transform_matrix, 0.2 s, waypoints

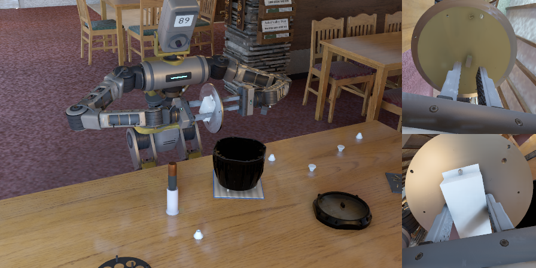R 400 -13 310, 1 100 0, 86 -1 -50, 49. L 400 63 318, 0 -100 0, -3 0 100, 24. Base. Camera 1844 -751 991, -81 40 -44, 44 90 2
right matrix: 0.502 0.865 0.006 0.400 0.001 -0.007 1.000 -0.013 0.865 -0.502 -0.005 0.310; gripper: 0.049
left matrix: 0.999 -0.033 -0.002 0.400 -0.002 0.005 -1.000 0.063 0.033 0.999 0.005 0.318; gripper: 0.024
base: 0.000 0.000 0.000

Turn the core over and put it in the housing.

right matrix: 0.502 0.865 0.005 0.400 0.003 -0.007 1.000 -0.013 0.865 -0.502 -0.006 0.311; gripper: 0.039
left matrix: 0.999 -0.035 -0.002 0.400 -0.002 -0.004 -1.000 0.063 0.035 0.999 -0.004 0.318
